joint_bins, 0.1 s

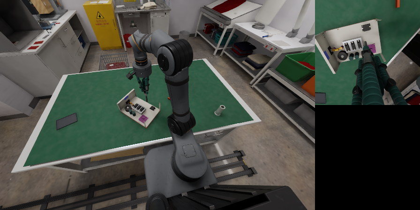R joints 3 -26 13 93 -27 88 14, 522 119 262, -1 -1 -100, -28 -96 1, 30. Torso joints 701. Base. Camera 12 152 766, 58 -13 -80, -22 -98 0

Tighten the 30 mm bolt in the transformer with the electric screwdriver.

121 129 137 120 129 126 135 0 128 128 128 128
